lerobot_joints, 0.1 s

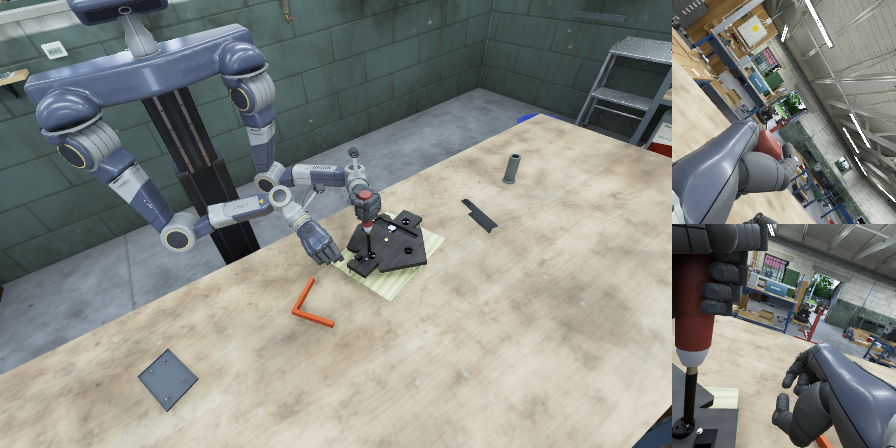R joints -44 29 -29 67 -45 -64 96, 466 223 143, 41 33 -85, 91 -14 39, 0, tips 17 36 107, 18 58 107, 6 43 74, -10 40 66, -22 39 60. L joints 29 -1 15 92 101 -70 -3, 468 278 288, 46 -87 15, -87 -48 -9, 0, tips 36 -63 102, 20 -35 72, 6 -34 70, -9 -31 65, -22 -30 63. Torso joints 650. Base. Camera 1007 -14 829, -67 30 -68, 51 85 -12
{"right_j1.pos": -43.8, "right_j2.pos": 28.8, "right_j3.pos": -29.3, "right_j4.pos": 66.8, "right_j5.pos": -45.3, "right_j6.pos": -63.8, "right_j7.pos": 96.3, "right_grip.pos": 0, "right_thumb_x.pos": 17.4, "right_thumb_y.pos": 35.8, "right_thumb_z.pos": 106.6, "right_index_x.pos": 18.5, "right_index_y.pos": 58.3, "right_index_z.pos": 107.4, "right_middle_x.pos": 6.4, "right_middle_y.pos": 43.1, "right_middle_z.pos": 73.6, "right_ring_x.pos": -10.3, "right_ring_y.pos": 40.0, "right_ring_z.pos": 65.7, "right_little_x.pos": -21.6, "right_little_y.pos": 38.8, "right_little_z.pos": 59.6, "left_j1.pos": 29.3, "left_j2.pos": -1.3, "left_j3.pos": 15.1, "left_j4.pos": 91.8, "left_j5.pos": 101.4, "left_j6.pos": -69.6, "left_j7.pos": -2.6, "left_grip.pos": 0, "left_thumb_x.pos": 35.9, "left_thumb_y.pos": -62.9, "left_thumb_z.pos": 102.4, "left_index_x.pos": 19.7, "left_index_y.pos": -34.8, "left_index_z.pos": 71.6, "left_middle_x.pos": 5.6, "left_middle_y.pos": -33.7, "left_middle_z.pos": 70.5, "left_ring_x.pos": -9.1, "left_ring_y.pos": -30.7, "left_ring_z.pos": 65.3, "left_little_x.pos": -21.6, "left_little_y.pos": -29.8, "left_little_z.pos": 62.7, "t1.pos": 649.8, "forward.pos": 0.0, "left.pos": 0.0, "turn_left.pos": 0.0}

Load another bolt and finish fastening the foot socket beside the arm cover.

{"right_j1.pos": -43.8, "right_j2.pos": 28.8, "right_j3.pos": -29.3, "right_j4.pos": 66.9, "right_j5.pos": -45.3, "right_j6.pos": -63.8, "right_j7.pos": 96.4, "right_grip.pos": 0, "right_thumb_x.pos": 17.4, "right_thumb_y.pos": 35.5, "right_thumb_z.pos": 105.7, "right_index_x.pos": 18.4, "right_index_y.pos": 58.1, "right_index_z.pos": 107.2, "right_middle_x.pos": 6.4, "right_middle_y.pos": 43.3, "right_middle_z.pos": 73.8, "right_ring_x.pos": -10.4, "right_ring_y.pos": 39.9, "right_ring_z.pos": 65.6, "right_little_x.pos": -21.4, "right_little_y.pos": 38.7, "right_little_z.pos": 59.6, "left_j1.pos": 29.3, "left_j2.pos": -1.4, "left_j3.pos": 15.1, "left_j4.pos": 91.9, "left_j5.pos": 101.1, "left_j6.pos": -69.6, "left_j7.pos": -2.7, "left_grip.pos": 1, "left_thumb_x.pos": 34.2, "left_thumb_y.pos": -65.4, "left_thumb_z.pos": 101.3, "left_index_x.pos": 20.7, "left_index_y.pos": -43.8, "left_index_z.pos": 56.8, "left_middle_x.pos": 4.7, "left_middle_y.pos": -45.7, "left_middle_z.pos": 58.6, "left_ring_x.pos": -9.9, "left_ring_y.pos": -43.6, "left_ring_z.pos": 54.0, "left_little_x.pos": -21.2, "left_little_y.pos": -38.8, "left_little_z.pos": 47.5, "t1.pos": 649.9, "forward.pos": -0.1, "left.pos": -0.1, "turn_left.pos": 0.0}
